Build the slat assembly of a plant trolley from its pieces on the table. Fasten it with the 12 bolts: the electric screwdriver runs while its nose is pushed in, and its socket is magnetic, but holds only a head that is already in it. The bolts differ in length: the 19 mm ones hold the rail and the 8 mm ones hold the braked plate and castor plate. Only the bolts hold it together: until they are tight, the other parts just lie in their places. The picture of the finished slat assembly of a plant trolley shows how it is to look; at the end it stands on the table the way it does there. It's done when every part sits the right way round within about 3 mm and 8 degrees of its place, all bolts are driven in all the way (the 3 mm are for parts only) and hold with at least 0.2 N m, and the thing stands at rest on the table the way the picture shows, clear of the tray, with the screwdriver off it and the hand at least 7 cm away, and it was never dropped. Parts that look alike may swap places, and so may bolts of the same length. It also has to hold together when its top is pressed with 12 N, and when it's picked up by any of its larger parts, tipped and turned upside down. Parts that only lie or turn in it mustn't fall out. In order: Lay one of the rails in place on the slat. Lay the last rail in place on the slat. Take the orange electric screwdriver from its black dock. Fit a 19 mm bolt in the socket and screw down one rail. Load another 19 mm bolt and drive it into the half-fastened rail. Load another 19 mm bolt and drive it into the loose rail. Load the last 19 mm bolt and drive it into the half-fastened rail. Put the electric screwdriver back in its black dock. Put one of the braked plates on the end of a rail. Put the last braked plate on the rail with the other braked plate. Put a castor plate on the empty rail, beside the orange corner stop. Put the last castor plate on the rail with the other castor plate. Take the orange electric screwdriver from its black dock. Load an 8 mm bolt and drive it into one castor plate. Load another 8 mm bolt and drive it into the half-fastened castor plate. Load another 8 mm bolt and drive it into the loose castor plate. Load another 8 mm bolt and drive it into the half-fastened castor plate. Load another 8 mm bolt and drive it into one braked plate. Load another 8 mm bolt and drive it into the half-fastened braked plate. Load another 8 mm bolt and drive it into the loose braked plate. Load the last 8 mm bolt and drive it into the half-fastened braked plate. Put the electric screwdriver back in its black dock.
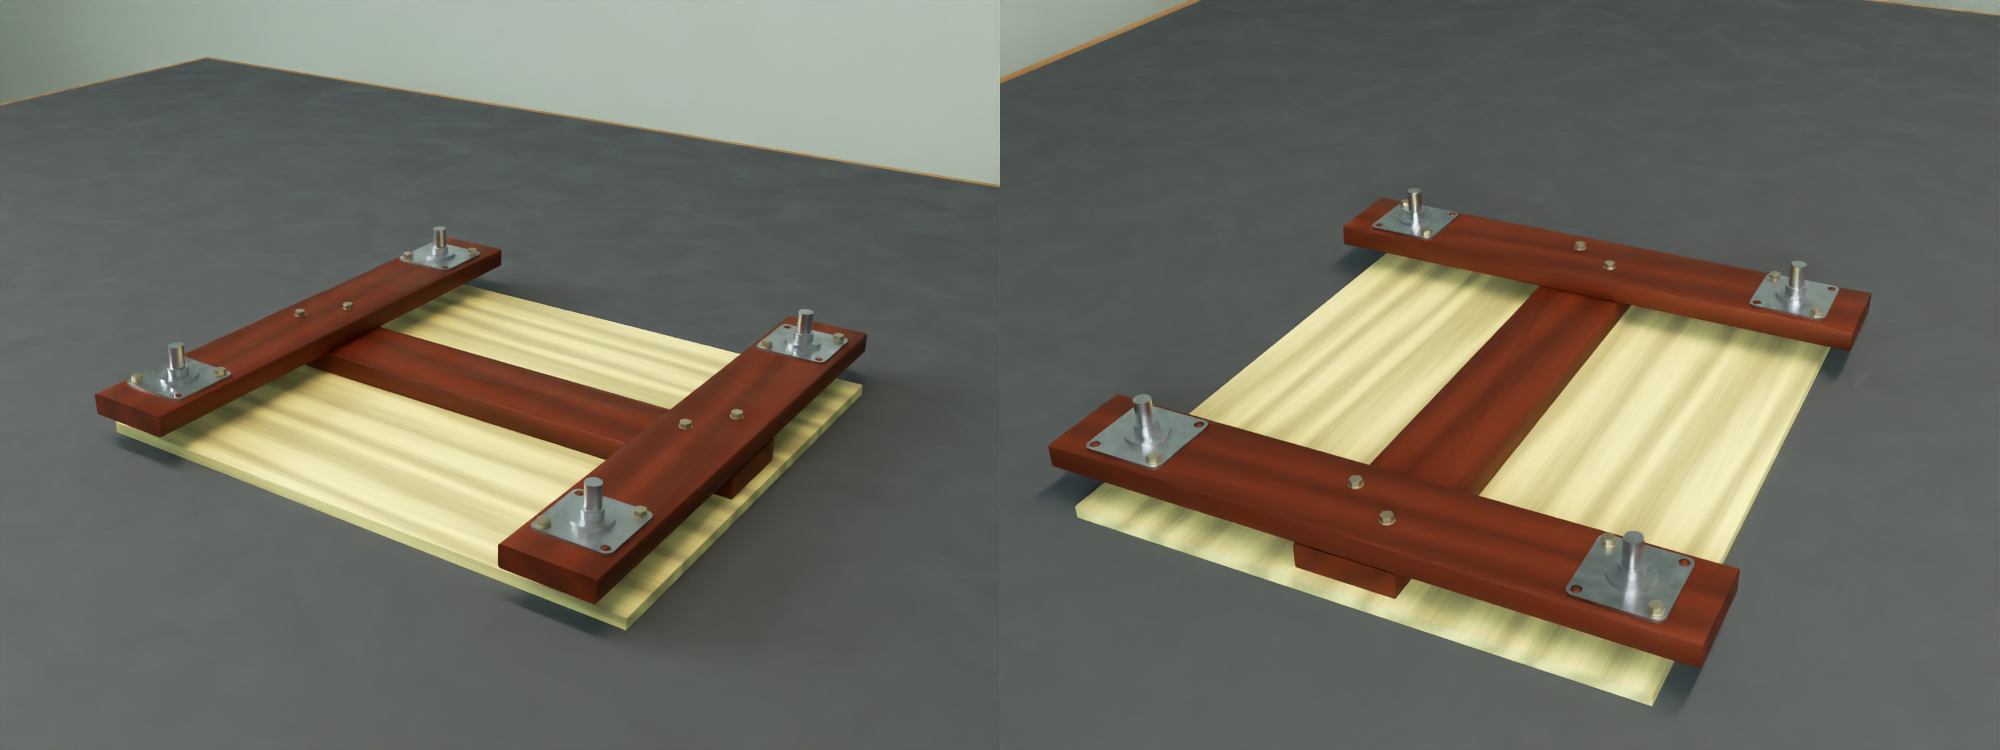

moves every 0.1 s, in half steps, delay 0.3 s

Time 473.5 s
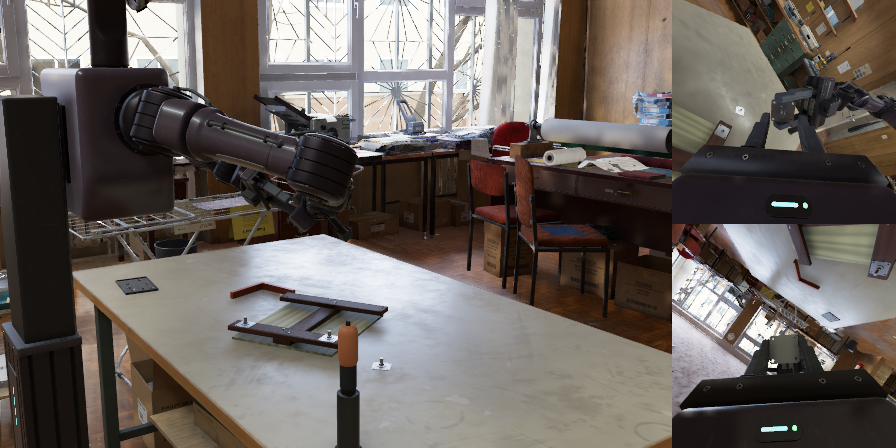C512 R478580666472532591436564458039e492535530 L473576668573532439474431433040e355524731

hold
hold
hold
hold
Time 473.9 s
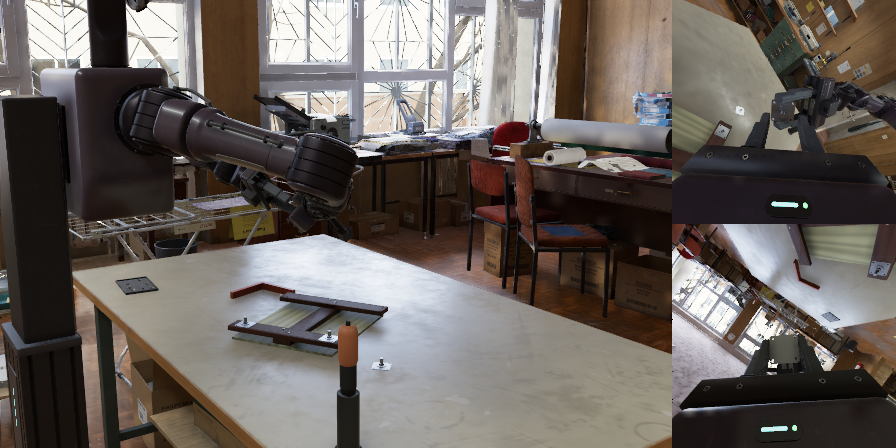C512 R479580666472532591436564458039e492535530 L473576668573532439474431433040e355524731

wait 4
L499500497
L503502495
L510504492498502499480
L515504488
L514504485498500499500
L510504488
L506502492
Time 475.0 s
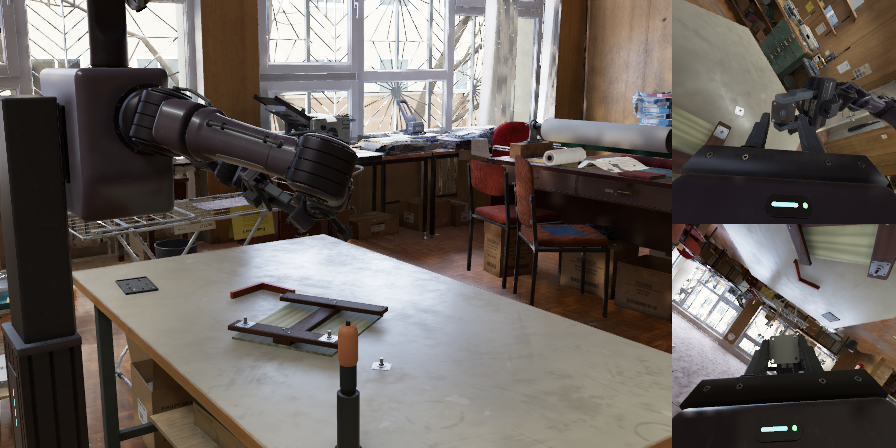C512 R478580666472532591436564458039e492535530 L475577667572531438473430433040e357524732

hold
hold
hold
hold
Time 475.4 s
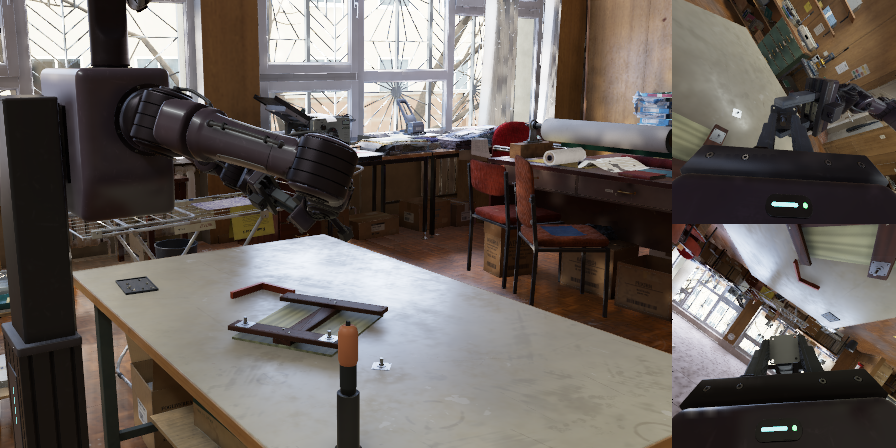C512 R479580666472532591436564458039e492535530 L478578665572530438473430434020e361525732

hold
L498500499500500500480
hold
hold
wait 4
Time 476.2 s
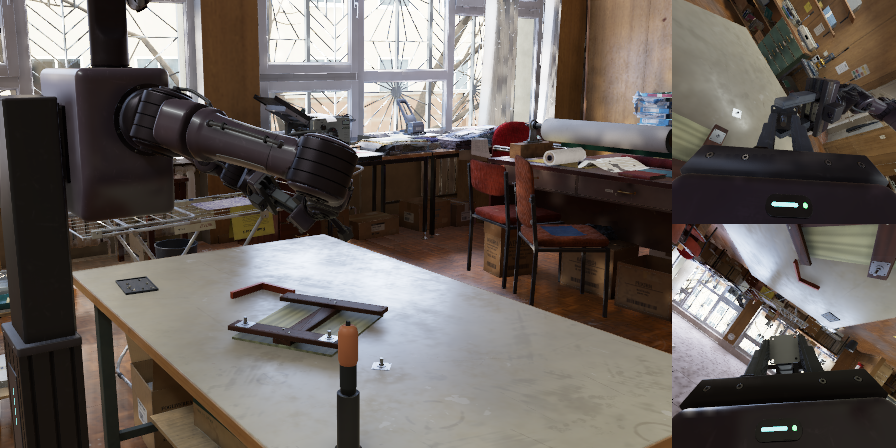C512 R479580666472532591436564458039e492535530 L478578665572530438473430434020e361526732

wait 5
R498498499500500500524
hold
hold
hold
hold
L498498499
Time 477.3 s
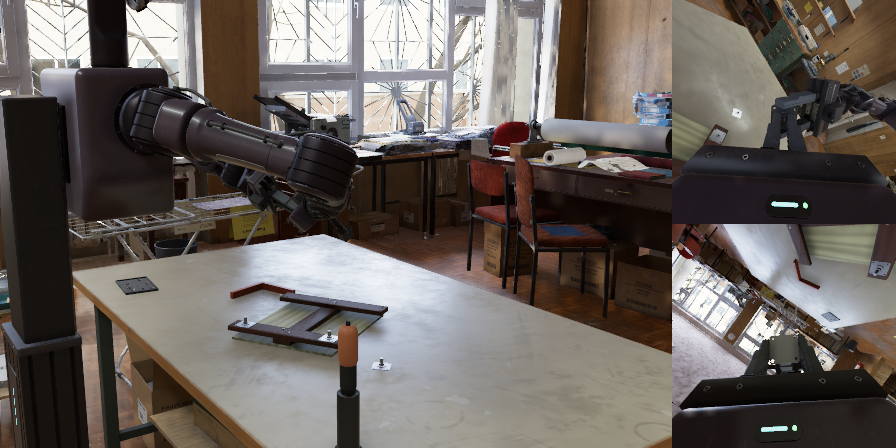C512 R479580666472532591436564458042e492535530 L478578665572530438473430434009e361526732

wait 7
R498500499
hold
hold
hold
hold
hold
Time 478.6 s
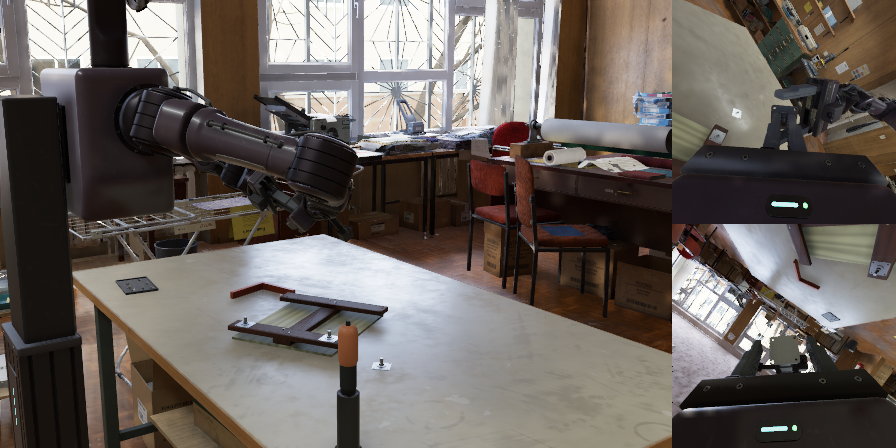C512 R479580666472532591436564458063e492535530 L478578665572530438473430434009e361526732

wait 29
R500496493 L496498499
R502492482 L492498502
R509486465 L487496508
R511480450 L485498516501500503500
R513478444 L484510528501498513500
R515480445 L485524541502494523500
R511484457 L491544554503490531500
